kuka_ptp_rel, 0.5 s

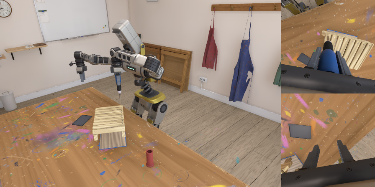R joints 81 69 -58 111 -84 113 -98, 381 -329 283, 0 0 -100, -63 -77 0, 46. L joints 125 40 -90 119 -56 96 50, 309 117 357, 1 0 -100, 52 85 0, 36. Torso joints 390. Base. Camera 992 1244 868, -55 -72 -42, -77 63 -6

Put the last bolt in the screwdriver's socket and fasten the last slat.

L: PTP_REL {A1 -0.44, A2 0.18, A3 -0.29, A4 0.59, A5 -0.56, A6 -0.50, A7 0.15}
L: GRIP(26.2)
